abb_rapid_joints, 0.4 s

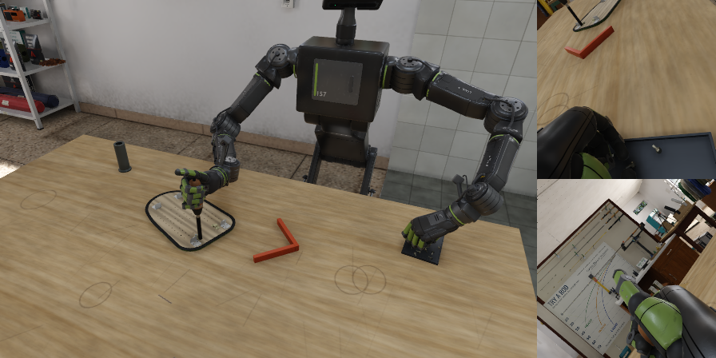R joints 41 29 -47 79 126 34 4, 707 -186 198, 81 58 7, 57 -81 14, 0, tips 67 94 80, 21 36 72, 5 31 63, -11 30 66, -29 44 74. L joints 71 67 -94 79 -52 59 106, 437 350 7, -15 -5 -99, -34 94 0, 3, tips 18 -34 106, 19 -60 108, 6 -43 74, -10 -41 66, -21 -39 60. Torso joints 365. Base. Camera 1330 255 728, -78 -32 -54, -38 93 0
T_ROB_R: MoveAbsJ [40.6,29.2,-47.0,79.3,125.6,33.9,3.6], vmax, fine, tool0;
T_ROB_R: g_MoveTo 0.0;
T_ROB_R: Set_thumb [66.7,94.5,79.6];
T_ROB_R: Set_index [21.1,35.6,72.0];
T_ROB_R: Set_middle [5.4,30.6,62.7];
T_ROB_R: Set_ring [-11.3,29.7,65.6];
T_ROB_R: Set_little [-28.7,44.2,74.0];
T_ROB_L: MoveAbsJ [71.0,66.7,-94.5,78.7,-51.6,58.9,106.2], vmax, fine, tool0;
T_ROB_L: g_MoveTo 2.9;
T_ROB_L: Set_thumb [17.7,-33.6,106.2];
T_ROB_L: Set_index [18.5,-59.7,107.9];
T_ROB_L: Set_middle [6.3,-43.4,73.8];
T_ROB_L: Set_ring [-10.1,-40.5,66.3];
T_ROB_L: Set_little [-21.4,-39.3,59.5];
Set_torso [364.7];
Set_base [0.0,0.0,0.0];

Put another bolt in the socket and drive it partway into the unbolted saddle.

T_ROB_R: MoveAbsJ [40.8,29.3,-47.1,79.5,126.4,34.0,2.8], vmax, fine, tool0;
T_ROB_R: Set_thumb [64.1,95.4,80.6];
T_ROB_R: Set_index [21.3,36.3,68.7];
T_ROB_R: Set_middle [4.7,33.0,59.3];
T_ROB_R: Set_ring [-11.6,31.8,60.6];
T_ROB_R: Set_little [-28.7,43.9,72.3];
T_ROB_L: MoveAbsJ [70.0,66.3,-94.4,77.9,-51.3,58.4,105.2], vmax, fine, tool0;
T_ROB_L: g_MoveTo 3.1;
T_ROB_L: Set_thumb [17.8,-33.6,106.2];
T_ROB_L: Set_middle [6.3,-43.8,74.2];
T_ROB_L: Set_ring [-10.1,-40.6,66.3];
T_ROB_L: Set_little [-20.9,-38.9,59.0];
Set_base [0.1,0.1,0.0];
